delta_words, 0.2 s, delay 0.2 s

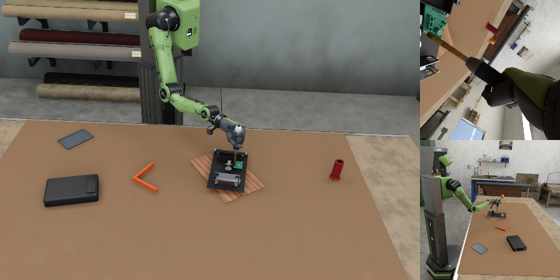R 159 977 1270, 6 6 -100, 100 3 6, 0, tips 35 64 103, 20 38 67, 5 37 67, -9 35 60. Base. Camera 1953, 3 60 80, 100 -4 0

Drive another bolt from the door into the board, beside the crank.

R away 1 tipaway 0t499501500i500507490m500510492r499510493 B500500500
